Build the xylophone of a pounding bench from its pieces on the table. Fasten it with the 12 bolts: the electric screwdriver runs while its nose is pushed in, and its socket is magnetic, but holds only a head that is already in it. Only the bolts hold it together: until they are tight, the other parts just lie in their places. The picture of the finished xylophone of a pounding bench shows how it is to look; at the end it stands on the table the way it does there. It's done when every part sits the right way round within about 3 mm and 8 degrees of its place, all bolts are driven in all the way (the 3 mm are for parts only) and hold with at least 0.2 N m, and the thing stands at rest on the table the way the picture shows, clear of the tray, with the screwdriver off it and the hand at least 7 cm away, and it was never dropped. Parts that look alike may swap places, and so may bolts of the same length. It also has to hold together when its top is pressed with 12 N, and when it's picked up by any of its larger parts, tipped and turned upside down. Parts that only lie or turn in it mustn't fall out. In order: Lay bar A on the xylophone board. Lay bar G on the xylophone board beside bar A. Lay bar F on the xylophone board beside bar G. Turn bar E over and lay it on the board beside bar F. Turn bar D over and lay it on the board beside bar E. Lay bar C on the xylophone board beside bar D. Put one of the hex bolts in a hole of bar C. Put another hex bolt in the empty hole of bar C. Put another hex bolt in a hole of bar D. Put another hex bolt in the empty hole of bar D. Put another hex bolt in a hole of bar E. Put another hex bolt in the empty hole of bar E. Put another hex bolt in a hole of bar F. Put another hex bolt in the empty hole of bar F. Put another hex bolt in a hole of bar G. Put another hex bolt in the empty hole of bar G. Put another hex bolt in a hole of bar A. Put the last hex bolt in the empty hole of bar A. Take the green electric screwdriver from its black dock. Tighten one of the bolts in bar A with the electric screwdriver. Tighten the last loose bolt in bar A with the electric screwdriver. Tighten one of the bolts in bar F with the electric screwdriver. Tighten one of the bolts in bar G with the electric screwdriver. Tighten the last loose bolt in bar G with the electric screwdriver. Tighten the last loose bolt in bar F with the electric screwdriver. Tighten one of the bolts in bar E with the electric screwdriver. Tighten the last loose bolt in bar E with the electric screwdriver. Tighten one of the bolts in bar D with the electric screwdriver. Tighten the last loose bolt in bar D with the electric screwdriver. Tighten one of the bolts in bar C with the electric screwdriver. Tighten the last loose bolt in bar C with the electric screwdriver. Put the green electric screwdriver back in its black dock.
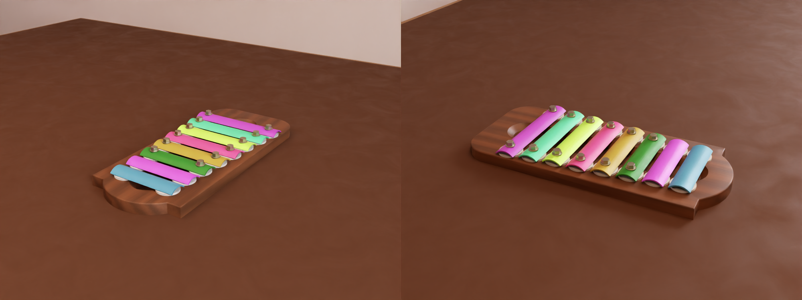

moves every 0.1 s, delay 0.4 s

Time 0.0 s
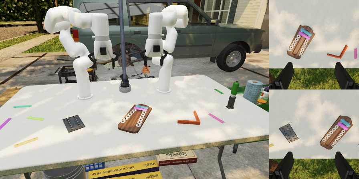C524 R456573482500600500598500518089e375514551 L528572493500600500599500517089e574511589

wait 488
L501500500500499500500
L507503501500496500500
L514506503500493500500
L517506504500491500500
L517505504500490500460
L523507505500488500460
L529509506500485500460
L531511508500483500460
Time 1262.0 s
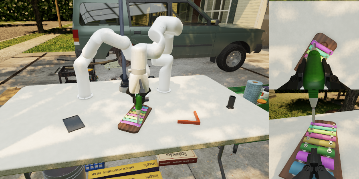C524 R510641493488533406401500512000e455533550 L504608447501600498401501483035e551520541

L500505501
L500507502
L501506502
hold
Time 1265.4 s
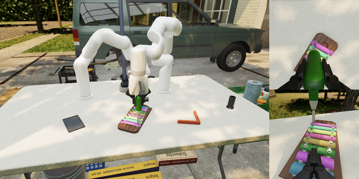C524 R510641493488533406401500512000e455533550 L504610447501600499401501483035e550520540

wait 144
L501504502
L501498502
L502488502
L504477502
L512466504501497499500
R499506501501500501514 L522468507501495499500
R499504502501500501506 L534478511500494500500
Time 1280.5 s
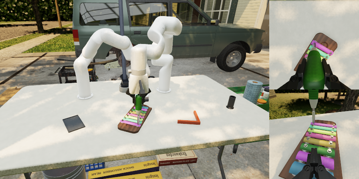C524 R510641493488533406401500512000e455533550 L504609447501600499401501483035e550520541

R499500501 L541485513500492500500
R499493501 L544489516500491500500
R501485501 L546492517501492500500
R500476502501500499500 L549492517500491500500
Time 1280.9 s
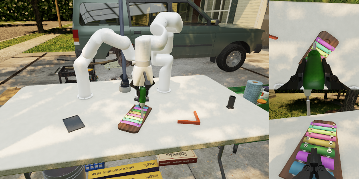C524 R510641493488533406401499512000e455534550 L512598450502600499402501478035e552517546

R499473505 L548493517500491500500
R501470508 L547493517500492500500
R501467511 L549492517500491500500
R501466512 L547492517501491500500
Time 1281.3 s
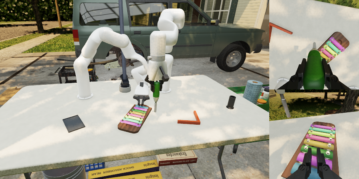C524 R509636493488534407401499512012e452531550 L532593457501600500406501466035e558512558

R501464512 L548492518501491500500
R501470511 L547493517500492500500
R502474510 L546494516500491500500
R503480508 L546495516500491500500
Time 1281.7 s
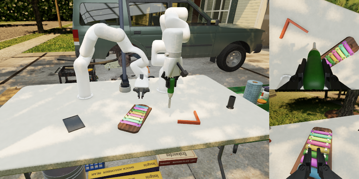C524 R509622497489535407401499512012e444524550 L553591464501600500412501453035e561510569

R502486505 L547495517500491499500
R500494503 L547496517500491499500
R500499501 L546496516500492500500
L547496517500491500500
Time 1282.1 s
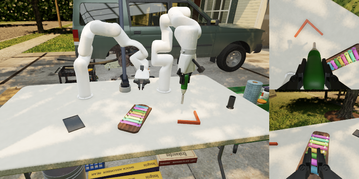C524 R510609502489535407401499512012e437519551 L574588471501600500419501442035e563509577

L549495518500491500500
L550495519500491500500
L549497517500491500500
L548498516501491499500
